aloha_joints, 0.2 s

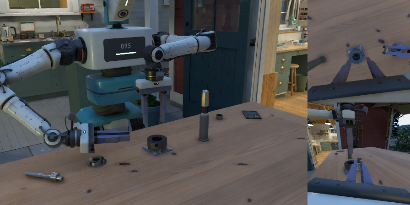R joints 47 73 -92 105 18 41 -136, 405 -145 95, 35 94 -7, 92 -35 -17, 14. L joints 96 10 -95 96 -84 85 -104, 401 -19 131, -1 0 -100, -15 -99 0, 62. Torso joints 315. Base. Camera 1305 -592 540, -81 51 -30, 54 84 -1
[1.684, 0.179, -1.663, 1.672, -1.464, 1.490, -1.809, 0.48, 0.814, 1.267, -1.605, 1.837, 0.318, 0.723, -2.381, 0.11, 0.315, 0.000, 0.000, 0.000]

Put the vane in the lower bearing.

[1.692, 0.037, -1.635, 1.531, -1.444, 1.519, -1.911, 0.18, 0.728, 1.212, -1.551, 1.837, 0.371, 0.716, -2.586, 0.00, 0.314, 0.000, 0.000, 0.000]
